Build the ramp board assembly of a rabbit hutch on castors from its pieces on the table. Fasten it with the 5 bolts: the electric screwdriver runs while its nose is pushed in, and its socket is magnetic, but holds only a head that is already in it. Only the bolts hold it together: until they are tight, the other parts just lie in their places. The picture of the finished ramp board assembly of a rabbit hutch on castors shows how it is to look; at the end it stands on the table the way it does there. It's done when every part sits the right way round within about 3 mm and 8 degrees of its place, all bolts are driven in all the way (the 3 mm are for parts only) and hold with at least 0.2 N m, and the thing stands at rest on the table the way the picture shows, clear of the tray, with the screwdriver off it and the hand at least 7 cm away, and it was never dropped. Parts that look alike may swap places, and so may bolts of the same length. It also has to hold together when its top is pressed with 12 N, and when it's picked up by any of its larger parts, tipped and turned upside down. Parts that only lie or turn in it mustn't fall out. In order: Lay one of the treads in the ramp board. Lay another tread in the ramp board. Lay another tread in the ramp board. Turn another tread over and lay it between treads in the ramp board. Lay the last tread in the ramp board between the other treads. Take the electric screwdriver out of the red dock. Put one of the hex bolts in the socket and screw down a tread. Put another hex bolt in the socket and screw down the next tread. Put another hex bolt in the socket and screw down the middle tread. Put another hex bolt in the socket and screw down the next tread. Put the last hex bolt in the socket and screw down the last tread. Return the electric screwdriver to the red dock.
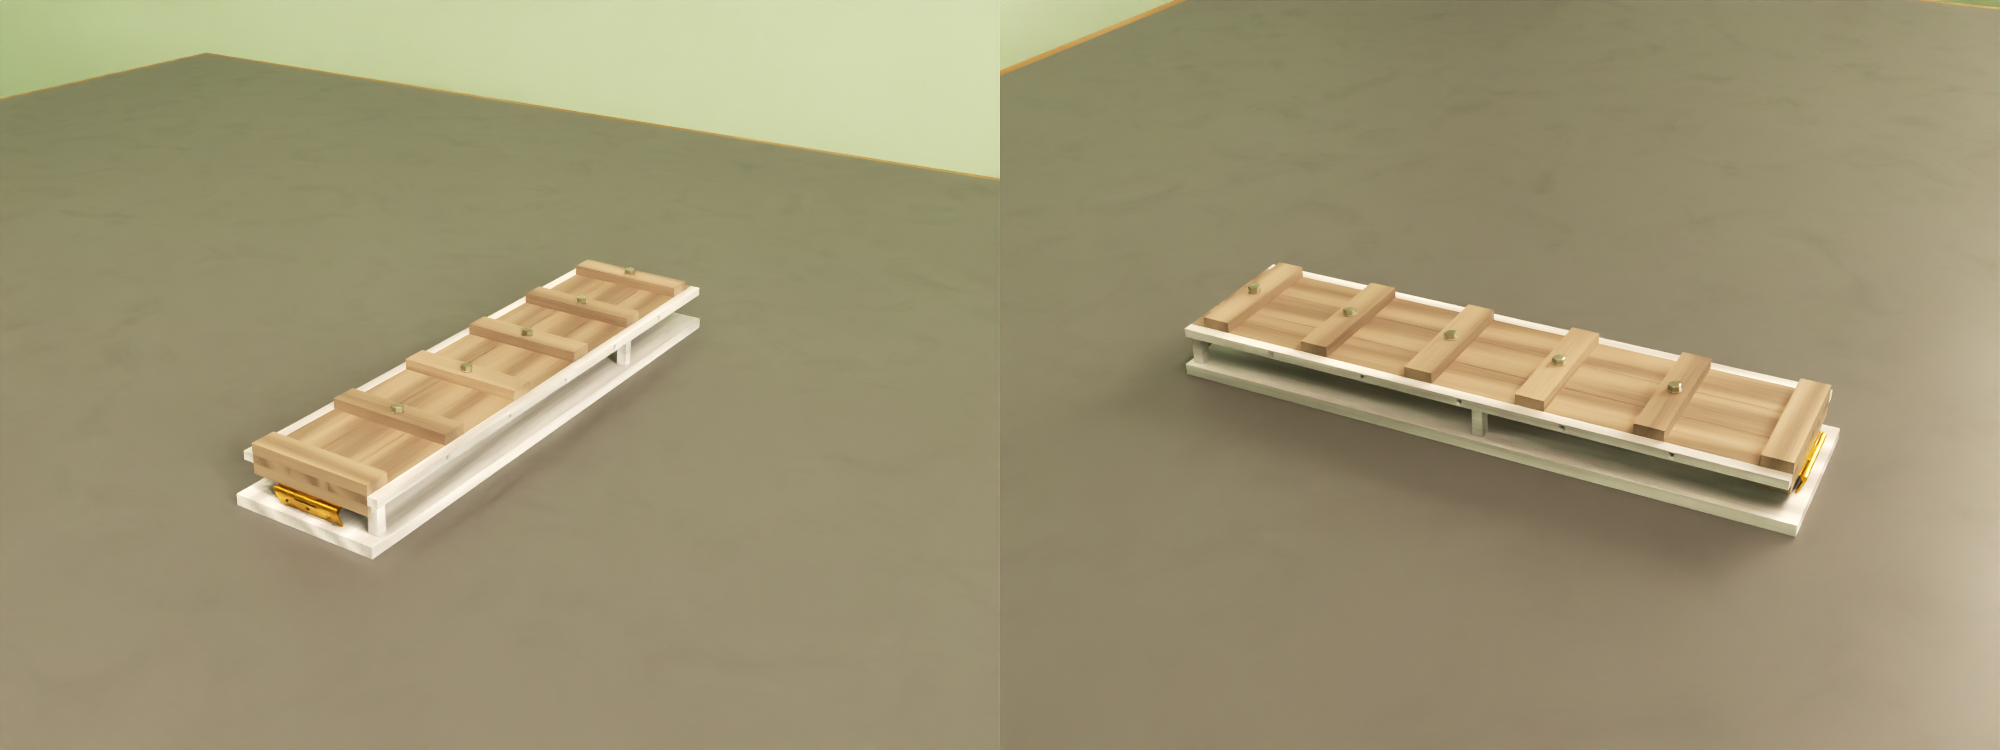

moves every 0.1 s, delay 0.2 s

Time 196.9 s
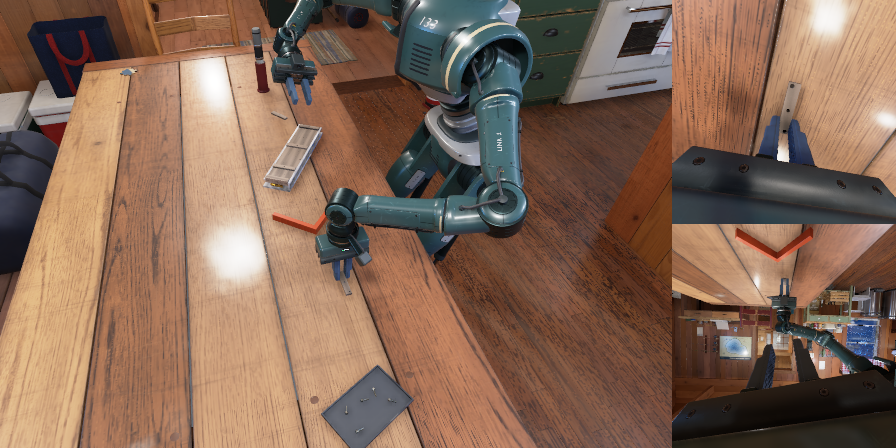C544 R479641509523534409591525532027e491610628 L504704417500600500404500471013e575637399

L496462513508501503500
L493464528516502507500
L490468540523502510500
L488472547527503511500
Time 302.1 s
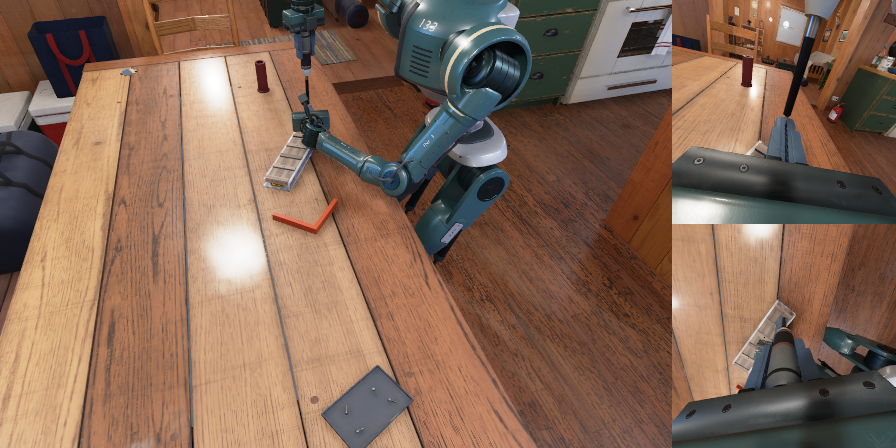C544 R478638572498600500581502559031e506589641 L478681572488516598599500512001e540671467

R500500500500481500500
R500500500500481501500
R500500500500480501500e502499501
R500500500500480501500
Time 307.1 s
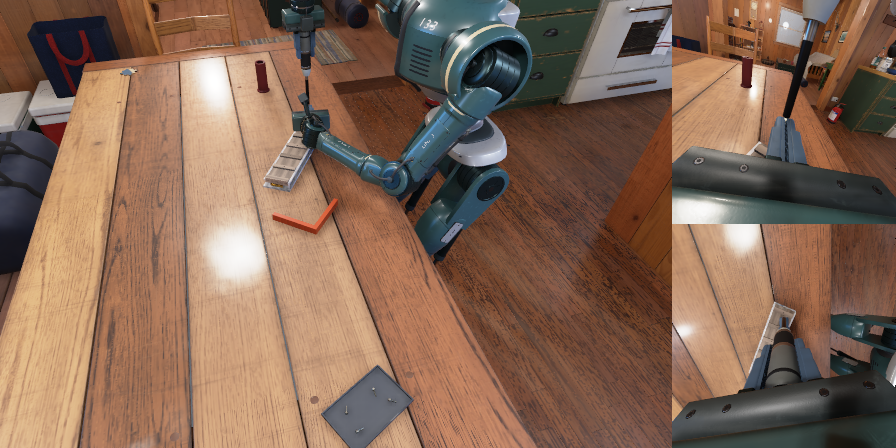C544 R478639572499600500595501530031e506589641 L478680572488516598599500512001e540671467

hold
hold
hold
hold
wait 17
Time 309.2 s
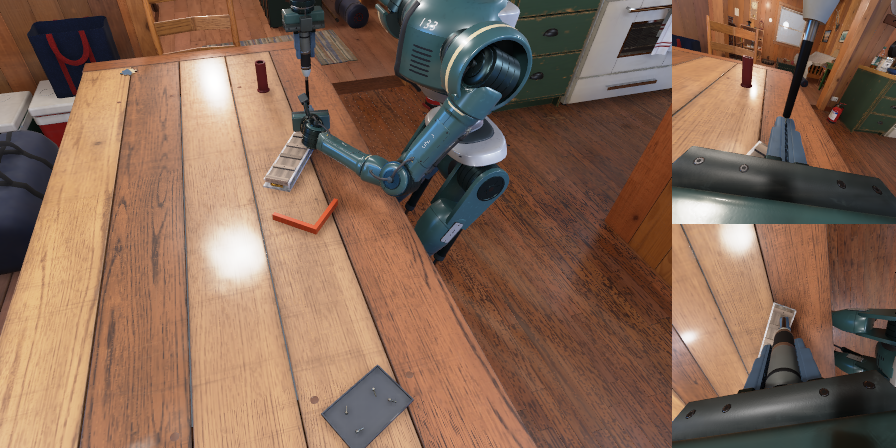C544 R478639572499600500597501526031e506589641 L478680572488516598599500512001e540671467

hold
hold
hold
hold
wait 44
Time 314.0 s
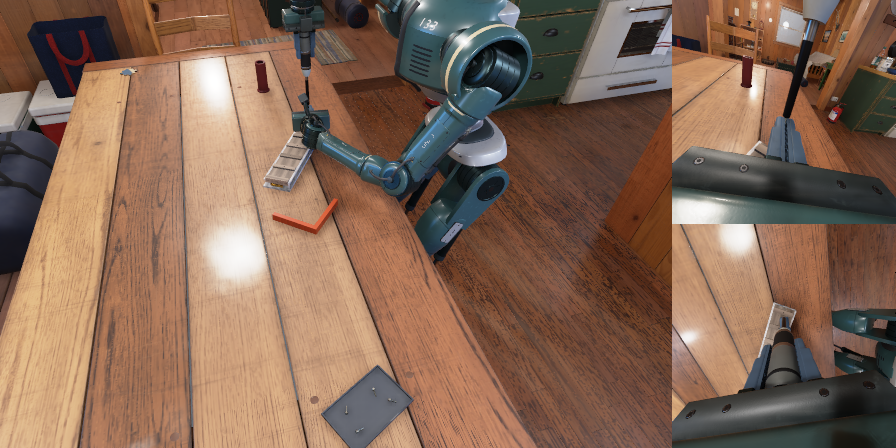C544 R478639572499600500597501526031e506589641 L478680572488516598599500512001e540671467

L500500500500500500514
L500500500500500500509
hold
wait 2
L501499495
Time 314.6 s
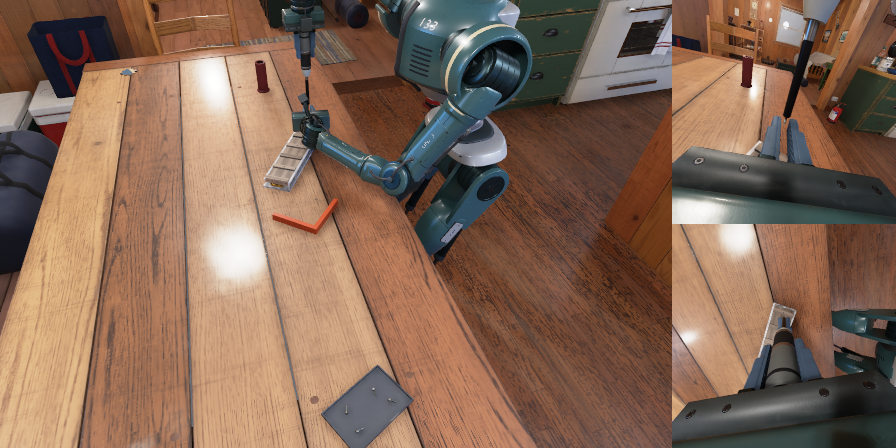C544 R478639572499600500597501526031e506589641 L478681572488516598599500512010e540671467

L501499489499500500500
R500504499 L500504487494500499500
R500511499e501500500 L499510490487500498500e487493485
R500518500 L497517494480500497500
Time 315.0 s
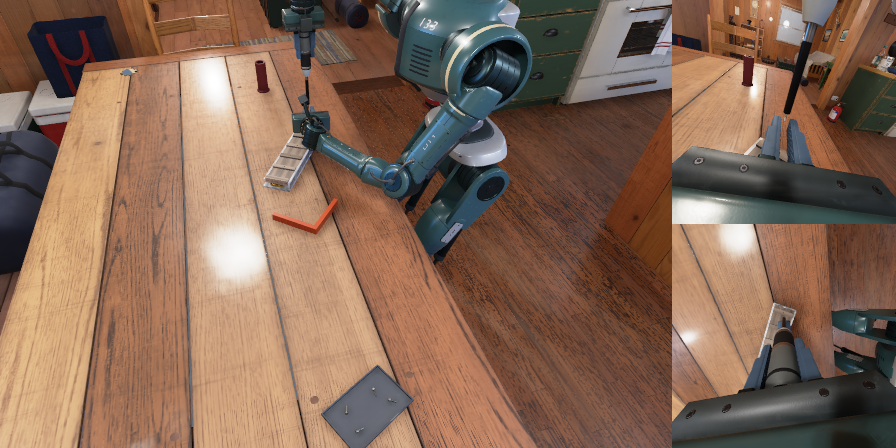C544 R478639572499600500597501526031e506589641 L478680569488518598599500512010e541671465

R500522501 L496521498475501497500
R500524501 L495523499475500497500
R500524500 L495523498478499498500
R501518500500500501500 L497520498485500498500
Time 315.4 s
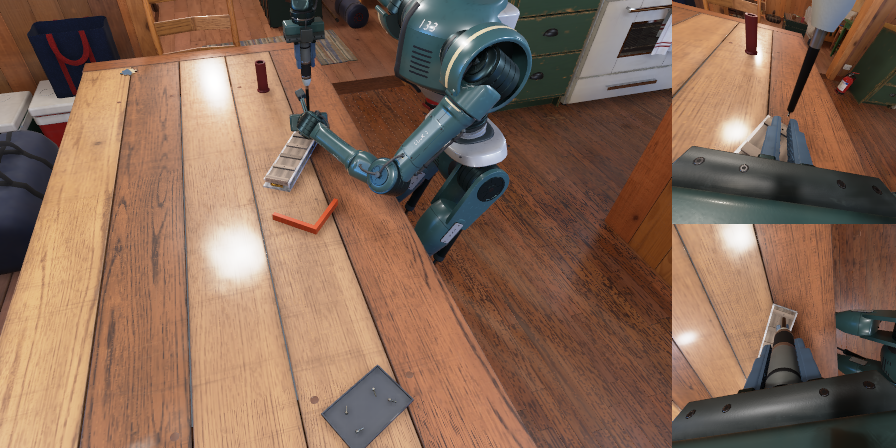C544 R478648572499600500597501526031e506591641 L477688567490547588599500512010e532665460

R501512500 L498517499
R500506500 L500512500
L501508500
R500499500 L500505500
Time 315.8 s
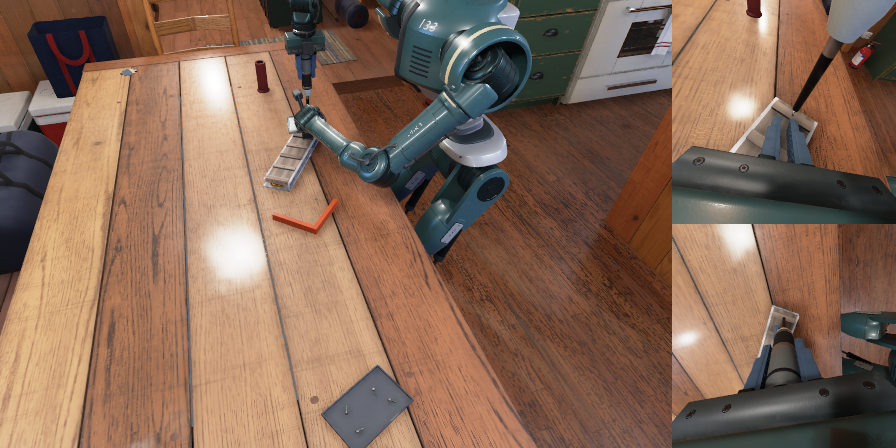C544 R478655572498600500597502526031e505594641 L475696566491562578599500512010e526660463

L500504500
hold
hold
hold
hold
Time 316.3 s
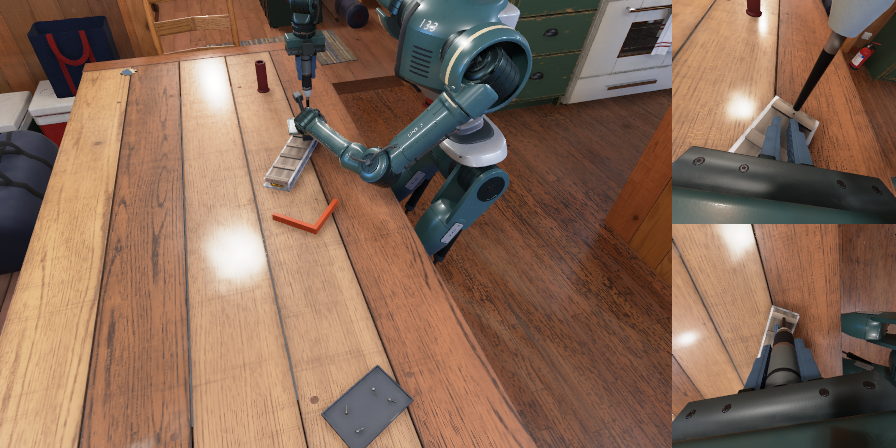C544 R478655572498600500597502526031e505594641 L475697567490561578599500512010e526660463

R500499500
hold
hold
hold
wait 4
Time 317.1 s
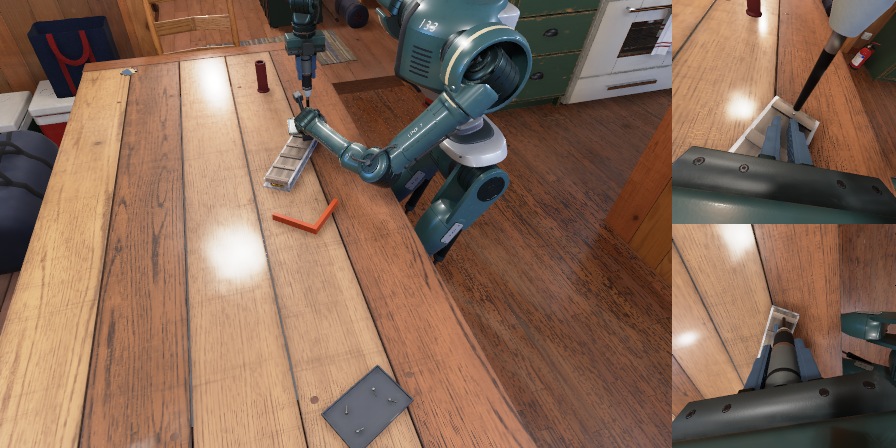C544 R478655572498600500597502526031e505594641 L475697567490561578599500512010e526660463

hold
hold
hold
hold
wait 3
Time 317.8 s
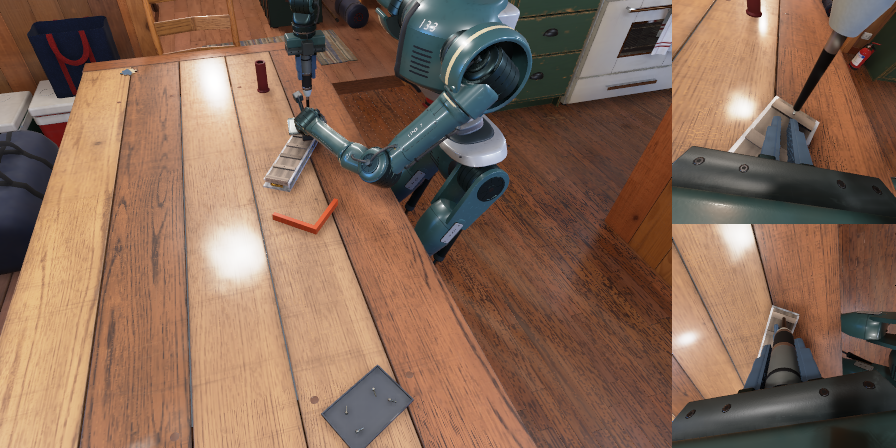C544 R478655572498600500597502526031e505594641 L475697567490561578599500512010e526660463

hold
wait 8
R500501500
R499502500
R499502500
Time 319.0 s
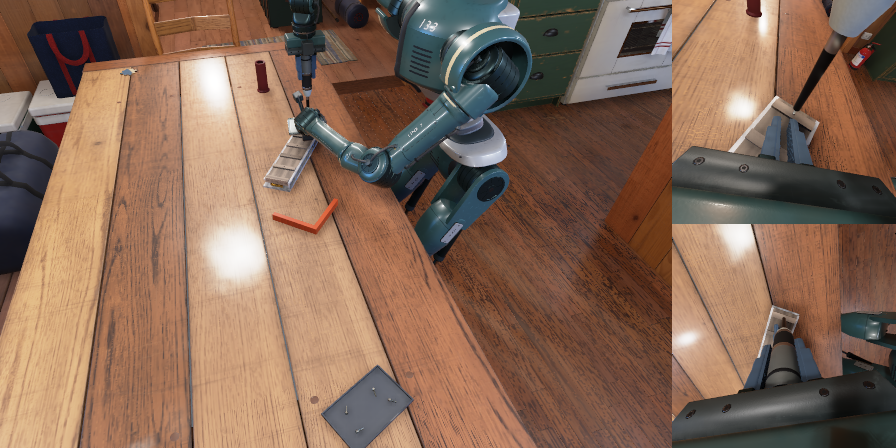C544 R478655572498600500597502526031e505594641 L475697567490561578599500512010e526660463

R499502500
R500501500
hold
hold
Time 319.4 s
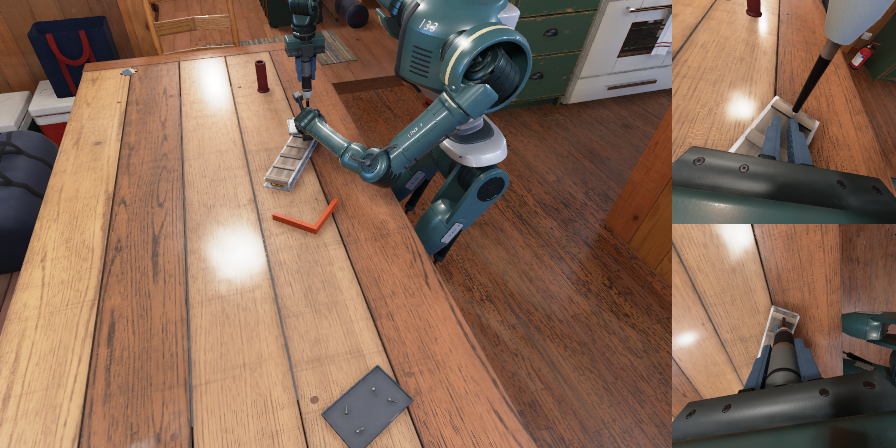C544 R478657572498600500597502526031e505594641 L475697567490561578599500512010e526660463

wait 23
R500501500
R500503500
R500504500
hold
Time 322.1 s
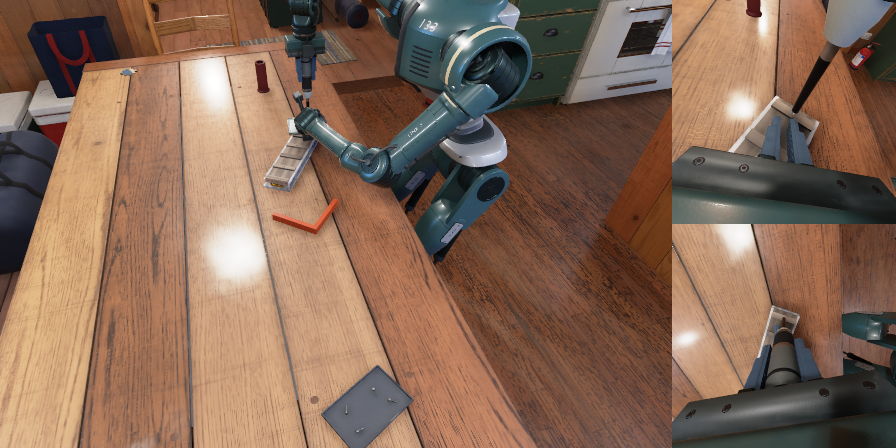C544 R478657572498600500597502526031e505594641 L475697567490561578599500512010e526660463

R500501500
R500503500
R500504500
R500506500
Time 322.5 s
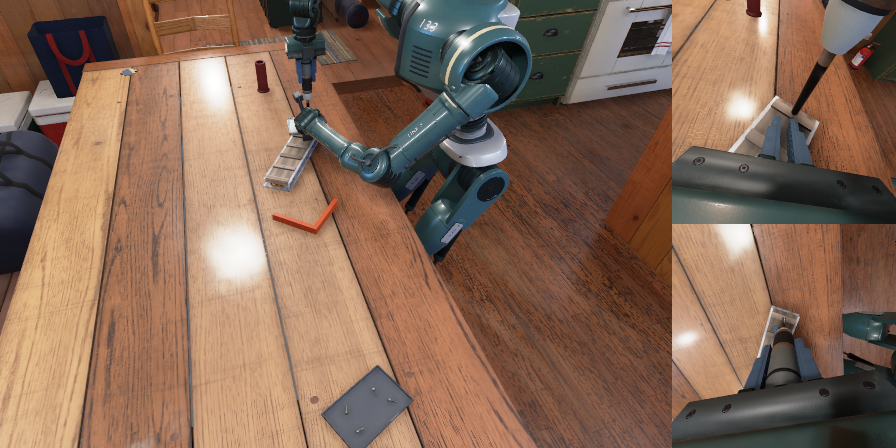C544 R478658572498600500597502526031e505595641 L475697567490561578599500512010e526660463

hold
R499504501
R499504501
hold
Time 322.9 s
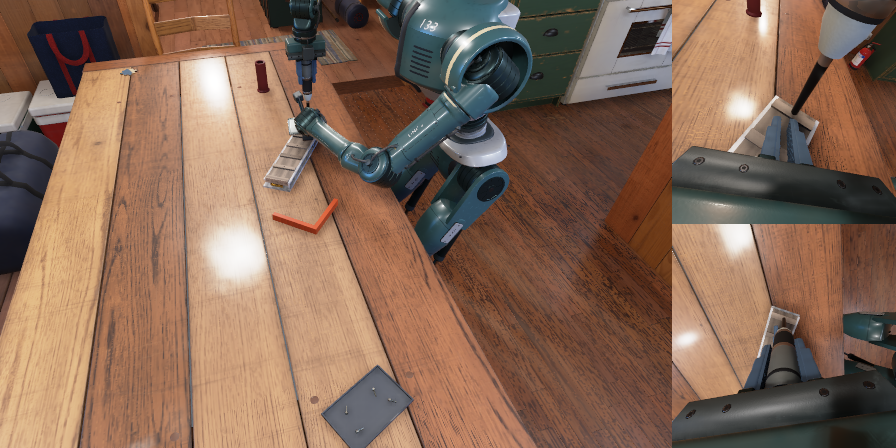C544 R478659572498600501597502526031e505595641 L475697567490561578599500512010e526660463

hold
hold
R500504500
hold
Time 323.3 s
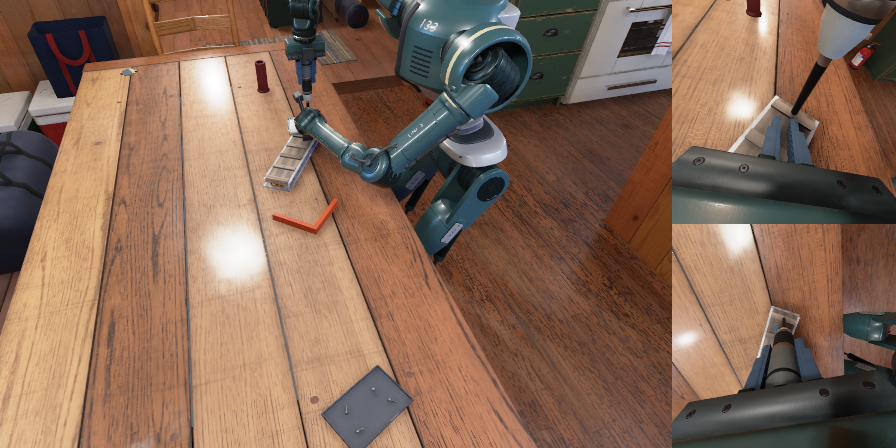C544 R478659572498600500597502526031e505595641 L475697567490561578599500512010e526660463

hold
hold
hold
hold
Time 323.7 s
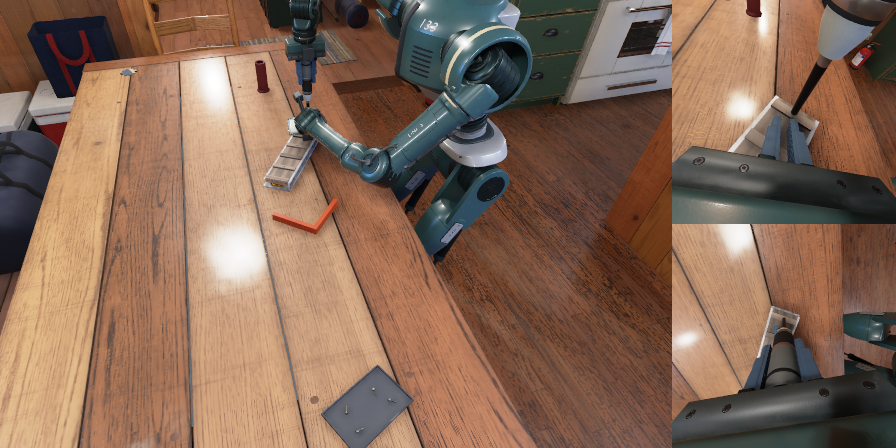C544 R478659572498600501597502526031e505595641 L475697567490561578599500512010e526660463

hold
hold
R500504501
hold
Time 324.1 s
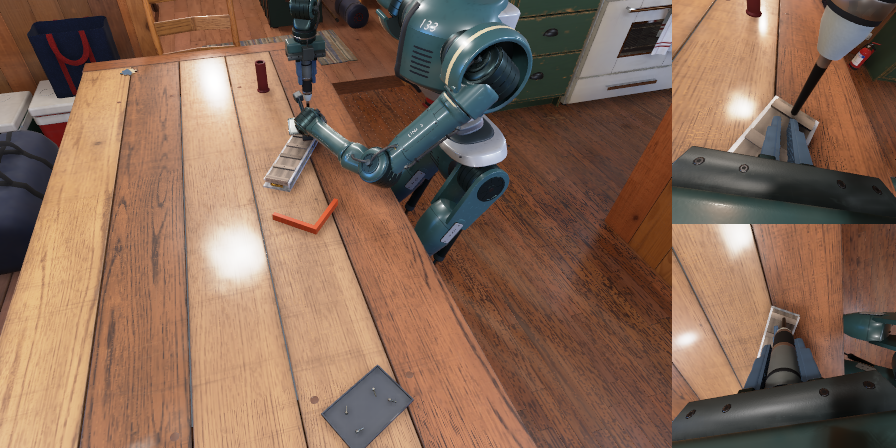C544 R478659572498600501597502526031e505595641 L475697567490561578599500512010e526660463

hold
R499504500
hold
R500504501
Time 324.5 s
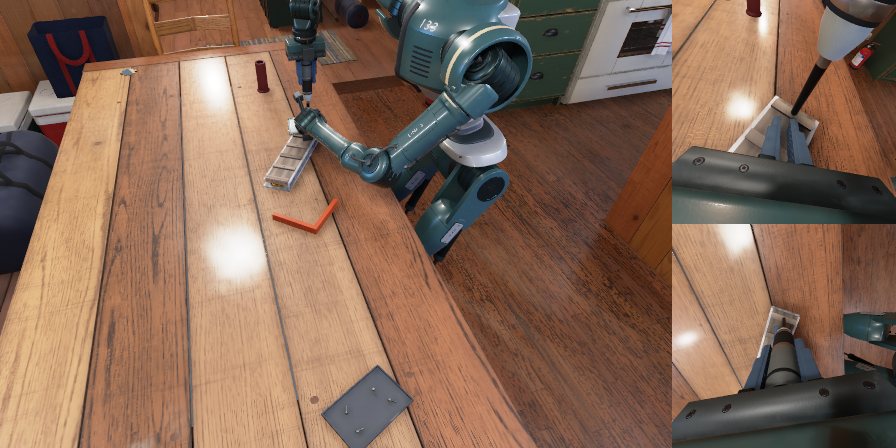C544 R478659572498600500597502526031e505595641 L475697567490561578599500512010e526660463

R500504501500500500500
hold
hold
hold
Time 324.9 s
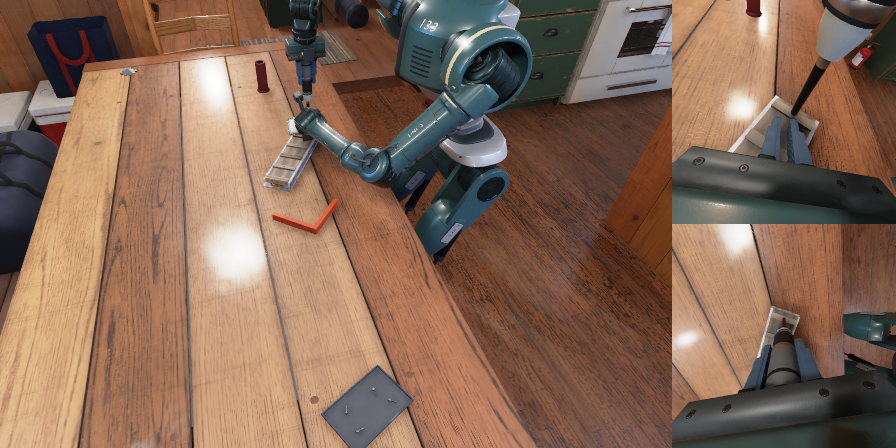C544 R478659572498600500597502526031e505595641 L475697567490561578599500512010e526660463

R500504501
hold
hold
hold
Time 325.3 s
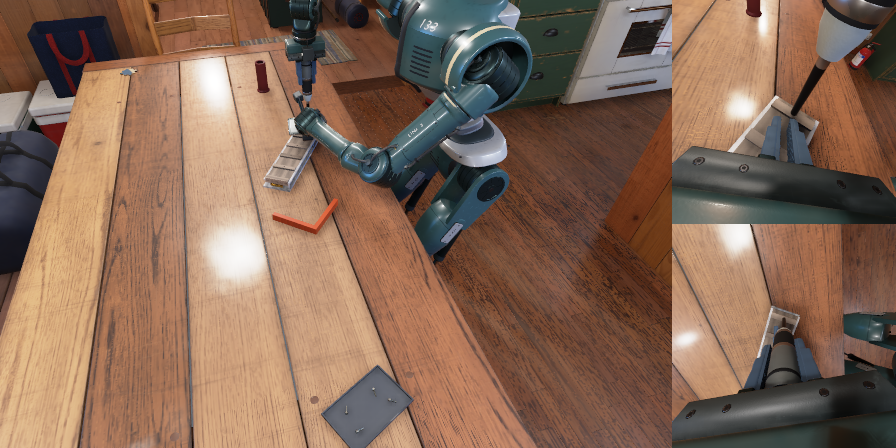C544 R478659572498600500597502526031e505595641 L475697567490561578599500512010e526660463

hold
R500504501
hold
hold
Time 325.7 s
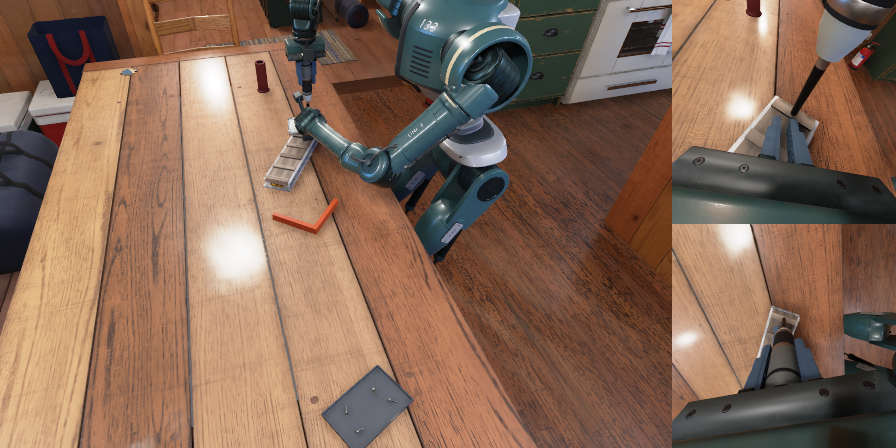C544 R478659572498600500597502526031e505595641 L475697567490561578599500512010e526660463

R500505500
hold
R500504501
hold
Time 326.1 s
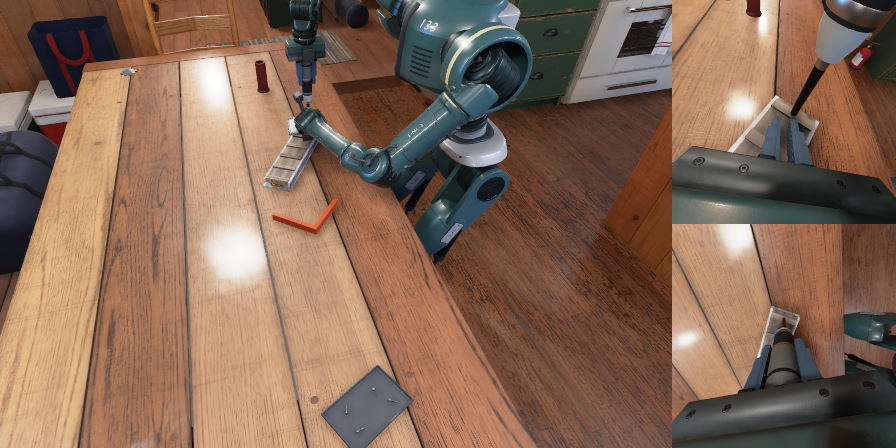C544 R478660572498600501597502526031e505595641 L475697567490561578599500512010e526660463

hold
hold
hold
hold
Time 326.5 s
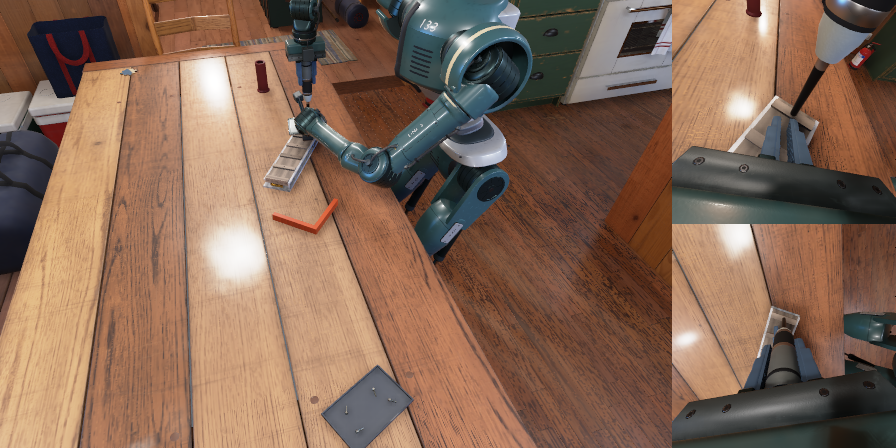C544 R478660572498600500597502526031e505595641 L475697567490561578599500512010e526660463

R499504501
hold
R500504501
hold
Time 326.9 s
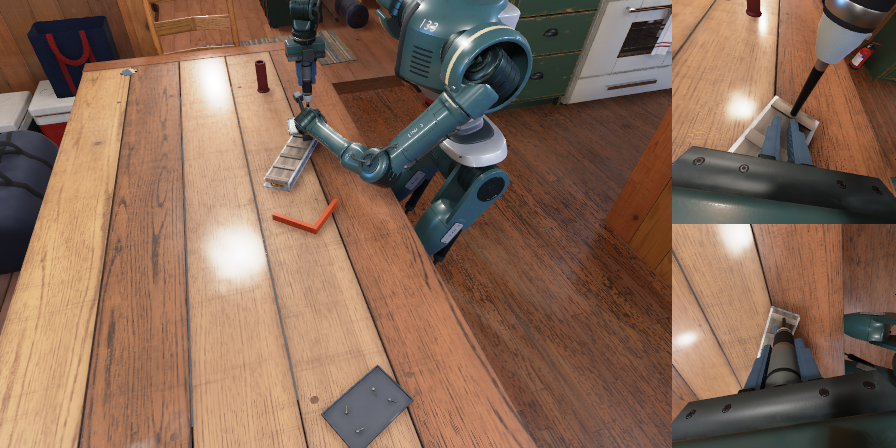C544 R478660572498600500597501526031e505595641 L475697567490561578599500512010e526660463

hold
R500504500
hold
hold
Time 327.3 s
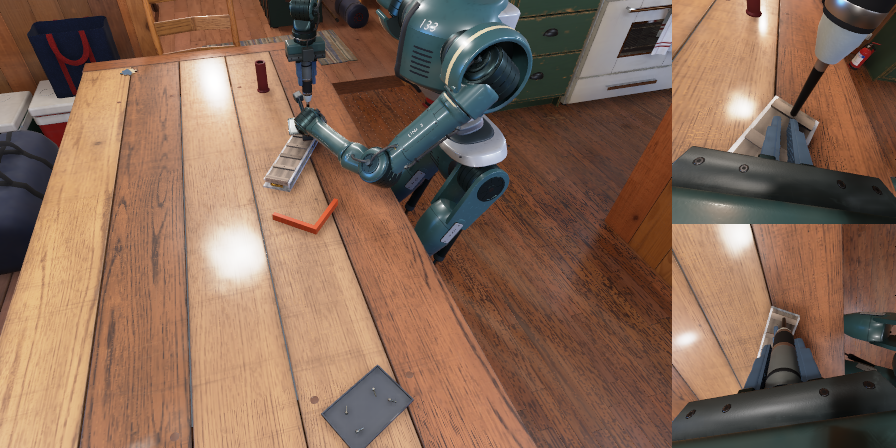C544 R478660572498600500597502526031e505595641 L475697567490561578599500512010e526660463

R500505501
hold
hold
hold
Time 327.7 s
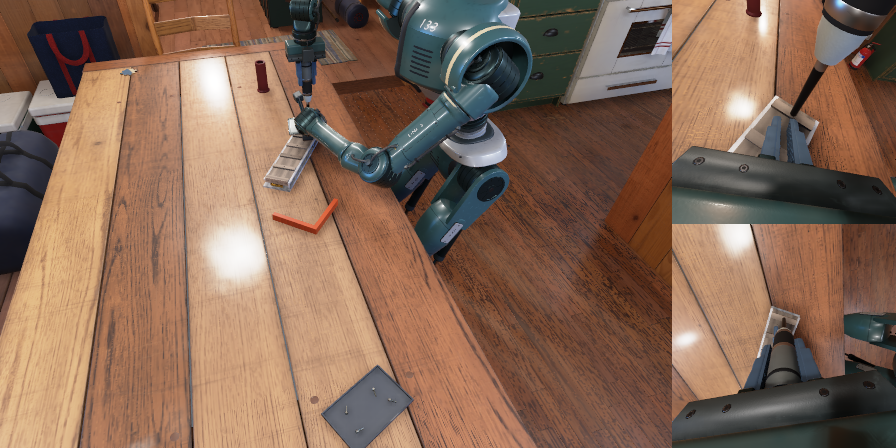C544 R478660572498600501597502526031e504595641 L475697567490561578599500512010e526660463

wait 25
R500502501
R500498501
R500494501
R500491501
R500484500e501492500
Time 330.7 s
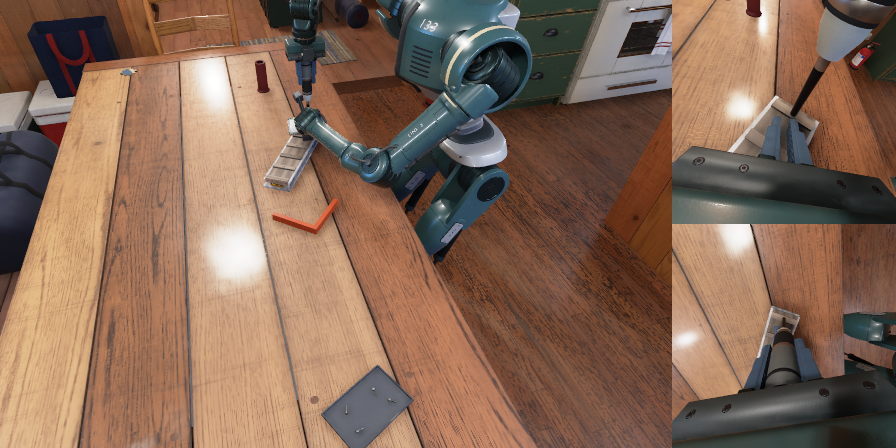C544 R478659572498600500597502526031e505595641 L475697567490561578599500512010e526660463

R500480500
R500481500
R499487500
R499492500
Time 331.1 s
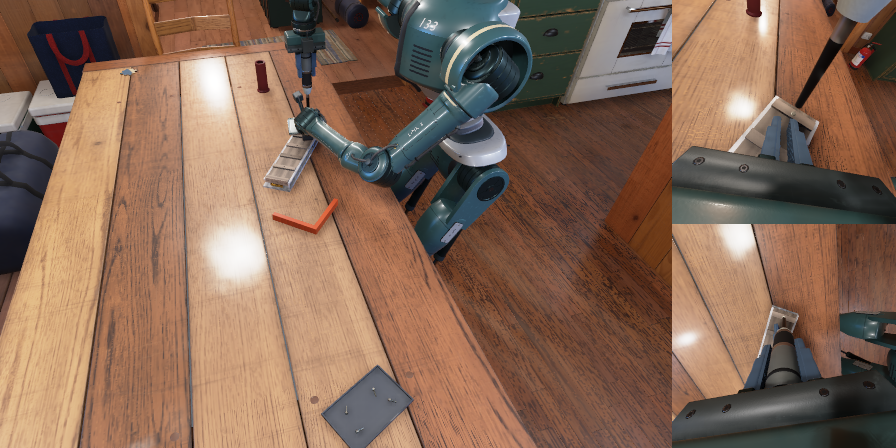C544 R478652572498600501597502526031e505593641 L475697567490561578599500512010e527660464

hold
hold
hold
hold
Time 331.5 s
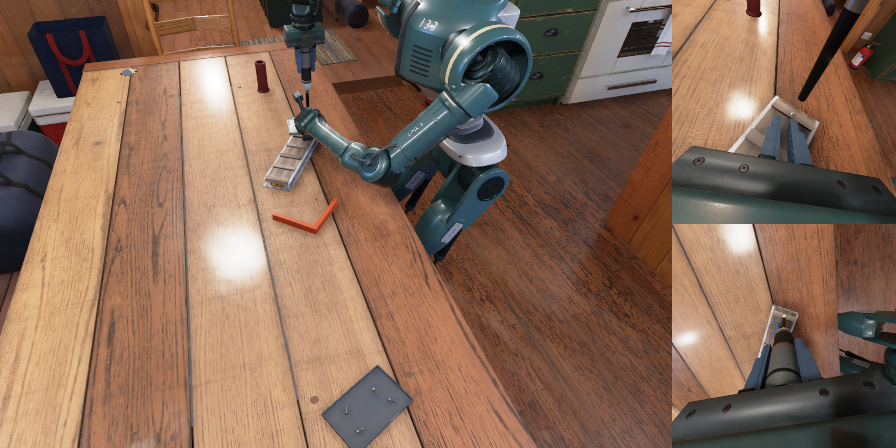C544 R478650572498600501597502526031e506592641 L475697567490561578599500512010e527660464

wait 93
R500499500 L501503499
R499494497 L501497499
R498489492 L501489499
R496480485 L501481491498500500500
R493472479 L504480478497499500500
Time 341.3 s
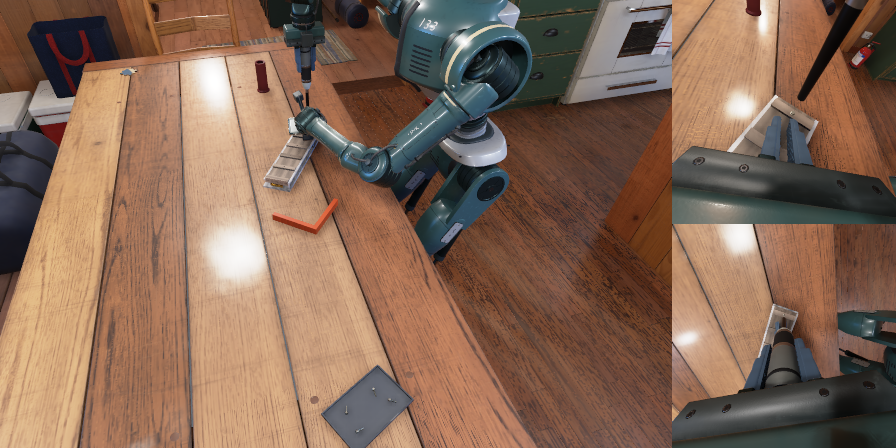C544 R478648571498600500597501526031e505592641 L476696567491562578599500512010e526660463

R493469476e485478480 L507487464496499499500e504499468
R493470477 L509496453495499498500
R495477483 L510500448494499498500
R497486490 L510500448494499499500
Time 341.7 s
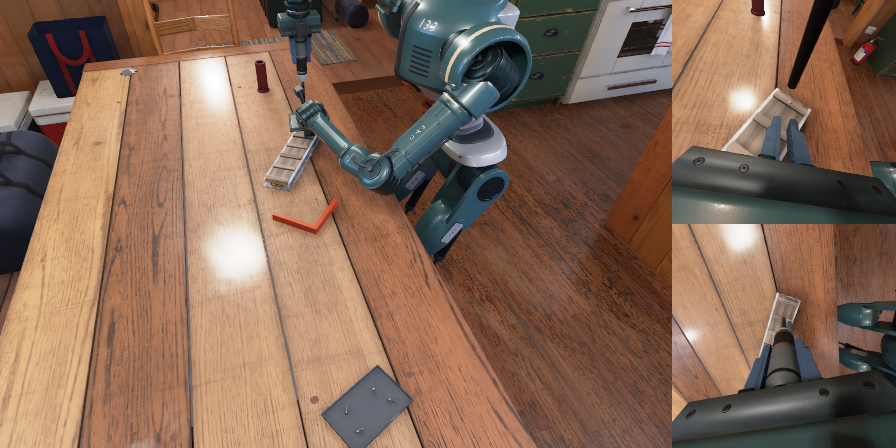C544 R475637562498600501597501526031e499585634 L478689555490566575599500513010e526658454

R499493496 L510501449494499499500
L510501449494499498500
L510501447494499498500
R500500500 L510501448494499498500
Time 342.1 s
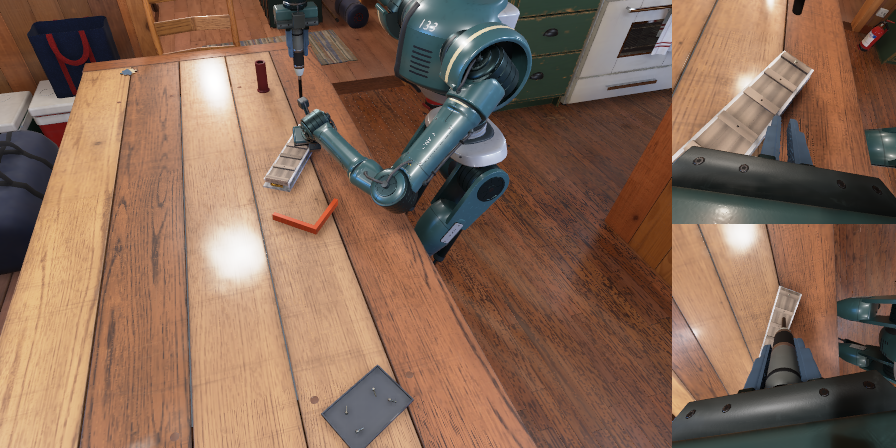C544 R474632558498600501597501526031e497580629 L482690533490572568599499516010e532656436

L510501448494499498500
L510501448494499499500
L510501447494499499500
L510501449494499498500
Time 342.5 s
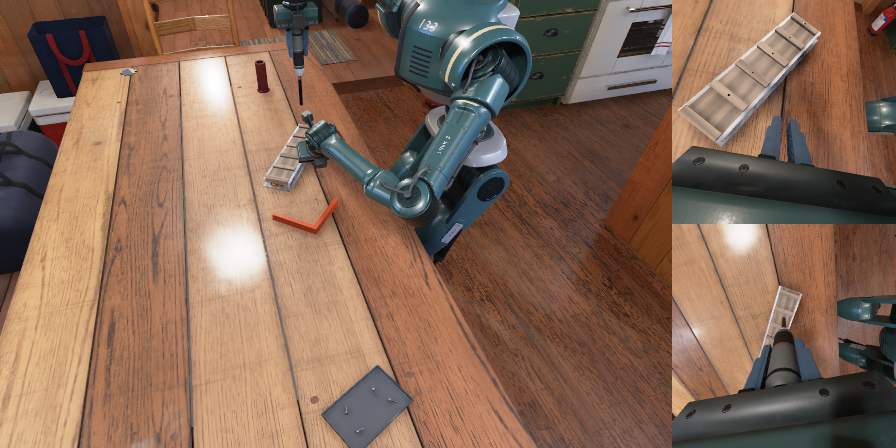C544 R474632558498600500597501526031e497580629 L486690510490578561598498518010e540651421

L510501448494499498500
L511501447494499498500
L511501448494499498500
L510501449494499498500
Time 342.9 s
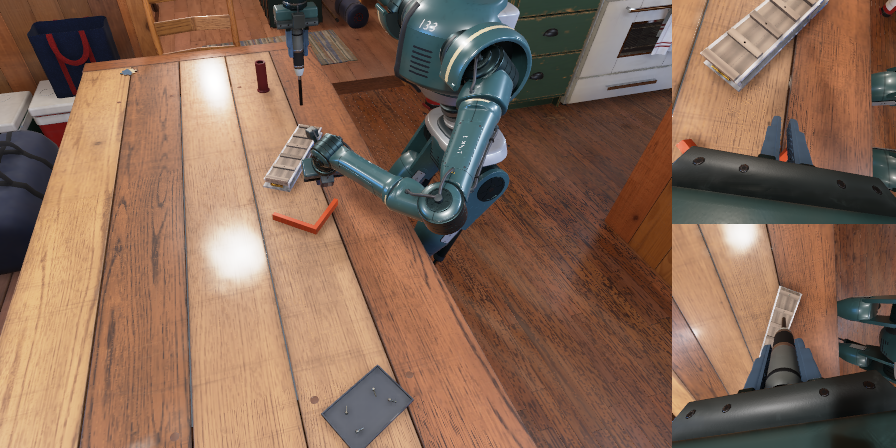C544 R474632558498600501597501526031e497580629 L491690487491584554598498520010e551644408

L509501448494499499500
L509501447493499499500
L510500447493499498500
L509499448494499498500
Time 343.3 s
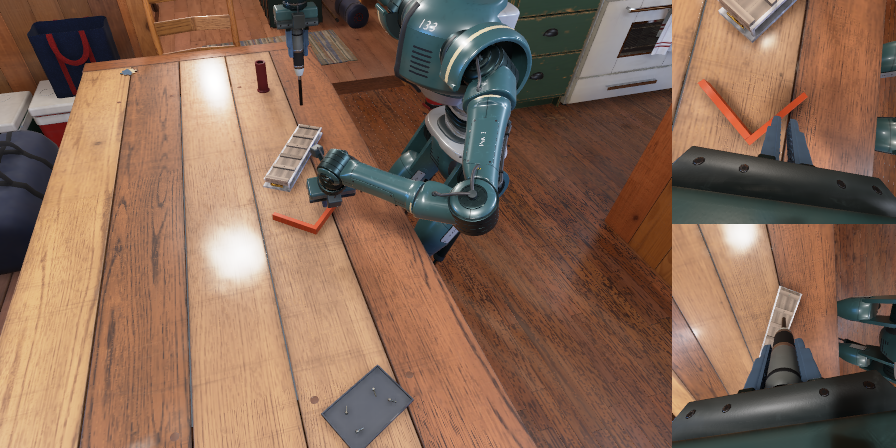C544 R474632558498600501597501526031e497581629 L495690464491588546598498522010e563636400

L509500448494499498500
L510500447494499498500
L509500448494499499500
L509500448494498499500
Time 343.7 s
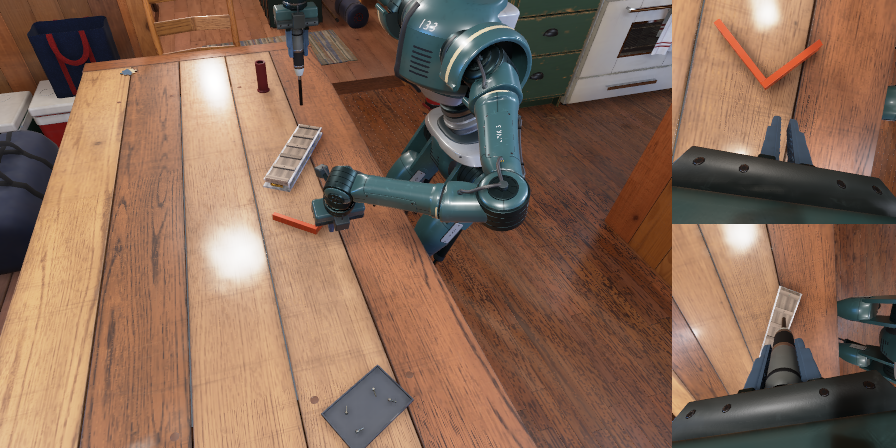C544 R474632558498600501597501526031e497580629 L500690441493593537597497524010e572628395

L510501448494498498500
L511501447493499498500
L511501448493499499500
L510500446494499499500
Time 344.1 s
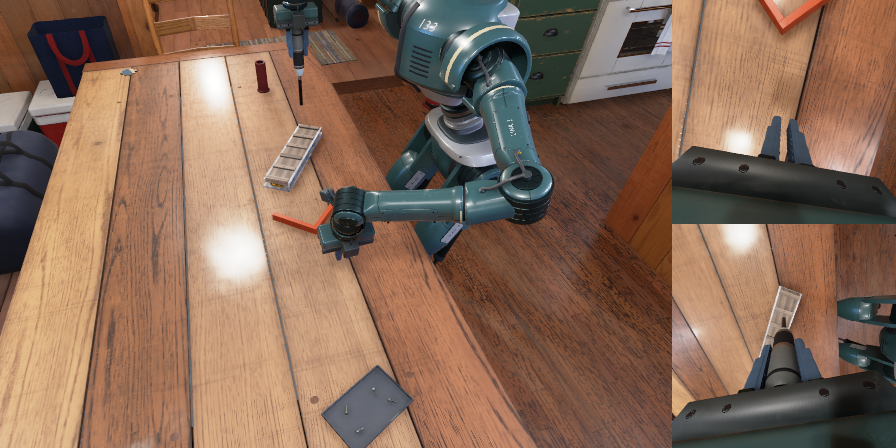C544 R474632558498600501597501526031e497580629 L504690418495596529596497526010e579622393

L510500446494499499500
L509500447494498499500
L510501448493498498500
L510501448493499498500
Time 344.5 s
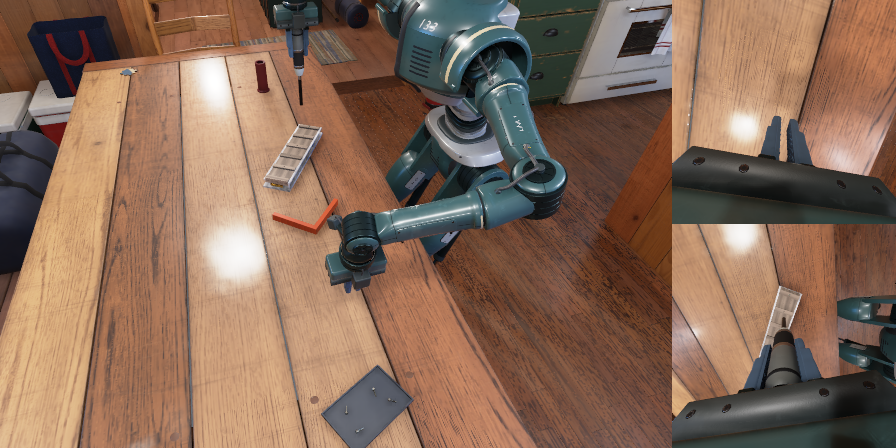C544 R474632558498600501597501526031e497580629 L509690395496598520596499528010e583618392

L509500448494499499500
L509500448494499499500
L509499448493499499500
L509499448493498499500
